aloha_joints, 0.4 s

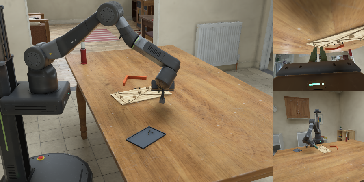R joints 14 66 54 51 82 60, 667 -21 826, 1 79 -61, -100 3 2, 10. Torso joints 432. Base. Camera 490 -1420 1420, 3 92 -39, 100 -3 0
[0.251, 1.157, 0.939, 0.894, 1.435, 1.041, 0.09, 0.432, 0.000, 0.000, 0.000]

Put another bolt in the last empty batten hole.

[0.332, 1.073, 1.006, 0.603, 1.328, 1.088, 0.09, 0.432, 0.000, 0.000, 0.000]
